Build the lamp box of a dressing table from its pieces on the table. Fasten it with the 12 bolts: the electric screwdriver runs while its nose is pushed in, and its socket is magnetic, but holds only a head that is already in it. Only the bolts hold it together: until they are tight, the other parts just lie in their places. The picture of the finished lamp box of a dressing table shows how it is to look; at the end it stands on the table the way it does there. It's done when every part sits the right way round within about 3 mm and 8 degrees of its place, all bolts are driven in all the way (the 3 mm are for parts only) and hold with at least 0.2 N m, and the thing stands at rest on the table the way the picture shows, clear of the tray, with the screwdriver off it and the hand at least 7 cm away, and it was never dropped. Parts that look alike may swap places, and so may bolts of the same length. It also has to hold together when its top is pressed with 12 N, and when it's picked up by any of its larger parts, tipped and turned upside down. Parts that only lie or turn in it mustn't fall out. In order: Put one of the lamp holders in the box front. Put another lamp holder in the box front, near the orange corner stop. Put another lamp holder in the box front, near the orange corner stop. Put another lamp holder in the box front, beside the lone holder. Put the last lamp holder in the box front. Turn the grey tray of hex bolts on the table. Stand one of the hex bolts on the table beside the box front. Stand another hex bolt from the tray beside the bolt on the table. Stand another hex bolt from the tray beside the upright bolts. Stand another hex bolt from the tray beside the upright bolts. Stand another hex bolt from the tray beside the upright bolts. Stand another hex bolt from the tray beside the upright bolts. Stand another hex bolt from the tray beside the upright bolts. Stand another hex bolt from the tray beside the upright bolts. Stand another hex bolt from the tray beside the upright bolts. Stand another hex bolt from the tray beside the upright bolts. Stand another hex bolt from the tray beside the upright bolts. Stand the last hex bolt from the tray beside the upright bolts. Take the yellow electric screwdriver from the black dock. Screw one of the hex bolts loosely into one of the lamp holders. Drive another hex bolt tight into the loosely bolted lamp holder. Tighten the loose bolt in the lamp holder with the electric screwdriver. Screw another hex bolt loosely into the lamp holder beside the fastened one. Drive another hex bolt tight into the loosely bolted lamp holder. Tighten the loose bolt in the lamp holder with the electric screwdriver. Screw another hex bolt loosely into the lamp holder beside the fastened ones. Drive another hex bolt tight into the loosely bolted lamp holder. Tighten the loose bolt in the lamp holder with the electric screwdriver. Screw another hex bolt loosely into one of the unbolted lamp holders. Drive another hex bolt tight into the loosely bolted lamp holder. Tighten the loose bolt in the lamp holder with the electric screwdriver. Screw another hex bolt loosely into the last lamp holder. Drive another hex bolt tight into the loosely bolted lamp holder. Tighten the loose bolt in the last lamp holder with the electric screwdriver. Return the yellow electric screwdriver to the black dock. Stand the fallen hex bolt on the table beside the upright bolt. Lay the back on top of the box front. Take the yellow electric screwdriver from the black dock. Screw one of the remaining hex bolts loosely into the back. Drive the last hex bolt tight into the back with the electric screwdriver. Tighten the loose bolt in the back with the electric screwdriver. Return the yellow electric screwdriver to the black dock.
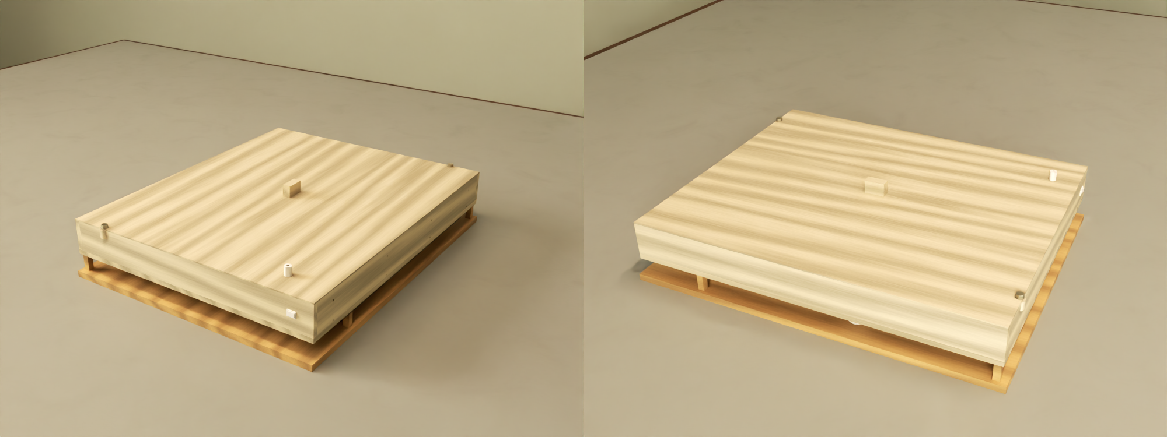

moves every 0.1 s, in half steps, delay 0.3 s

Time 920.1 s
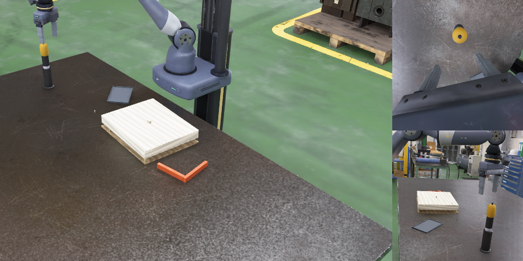C533 R352705738500600500535500594080e433647764

B500488500
B500494500
hold
hold
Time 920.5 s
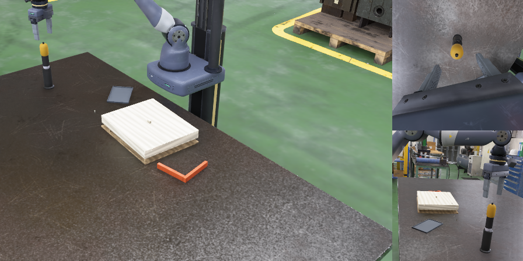C533 R345705745500600500535500594080e426647772

hold
hold
hold
hold
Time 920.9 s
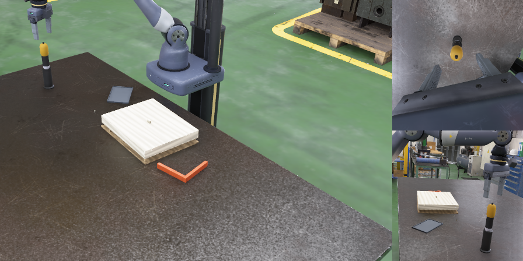C533 R345705746500600500535500594080e425647773

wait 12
R502498500500500500478
R500508500
R499524498
R499538498
R500546498
R502550500
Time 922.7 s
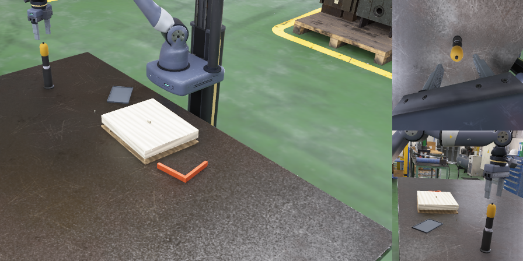C533 R344706745500600500535500594063e425647773

R502552500
R502552500
R502552500
R501540502
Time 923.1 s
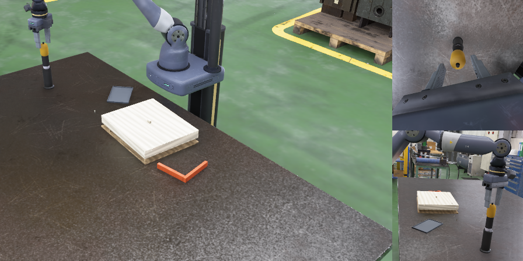C533 R344717745500600500535500594058e424648772

R501526502
R501516502
R502514500
R502510500
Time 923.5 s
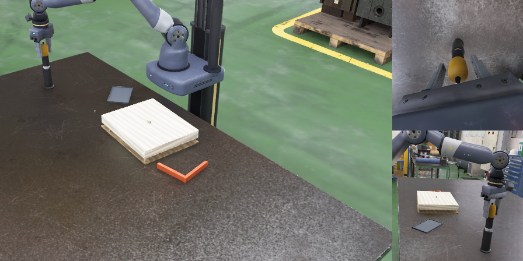C533 R344727745500600500535500594058e422649772

hold
R501500502
hold
hold
